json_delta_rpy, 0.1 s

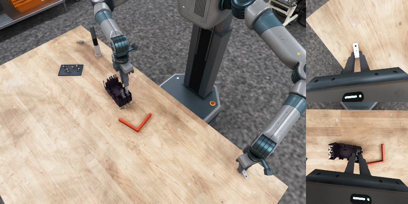R 628 -12 162, 1 0 -100, 13 99 0, 16. L 502 689 16, 0 0 -100, 93 -37 0, 17. Base. Camera 1073 665 1083, -41 -42 -81, -72 69 0

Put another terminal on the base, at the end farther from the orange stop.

{"right": {"position": {"x": 0.4, "y": 0.3, "z": 0.0}, "grip": 0.28}, "left": {"grip": 0.07}}
